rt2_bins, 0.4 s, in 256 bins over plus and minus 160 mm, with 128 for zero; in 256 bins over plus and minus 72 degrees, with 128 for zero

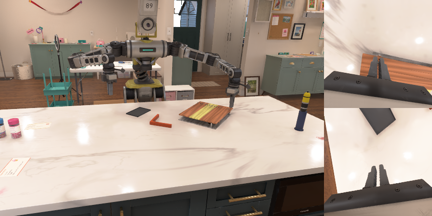R 379 -281 153, 0 1 -100, 93 37 0, 9. L 512 473 72, 0 0 -100, 69 -73 0, 6. Base. Camera 1789 -300 559, -91 22 -34, 23 97 2

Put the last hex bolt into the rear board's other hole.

0 128 128 128 128 128 128 233 130 127 125 128 128 128 255 128 128 128
